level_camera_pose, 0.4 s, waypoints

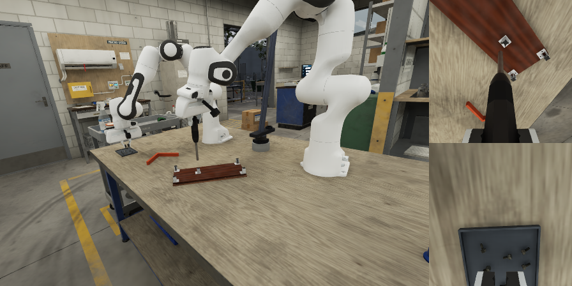R -564 352 1186, 7 99 -8, -79 1 -61, 10. L -94 163 831, -21 97 14, -56 0 -83, 28. Camera 1168, -2 30 95, 100 7 0
R359588546507599492421501439010 L476541458479597514444500417028

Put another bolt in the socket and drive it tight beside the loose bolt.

R344592554500600499422499437010 L476541458479597514444500417000
